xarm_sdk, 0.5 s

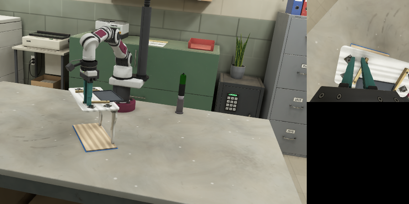R 538 2 207, -1 -1 -100, -70 -71 1, 18. Camera 1778 473 669, -94 -15 -32, -19 98 9
arm.set_servo_cartesian([537.7, 2.5, 206.8, 179.4, 0.1, -44.6])
arm.set_gripper_position(196)

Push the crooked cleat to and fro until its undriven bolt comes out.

arm.set_servo_cartesian([536.8, 2.9, 205.8, 179.4, 0.1, -43.8])
arm.set_gripper_position(298)
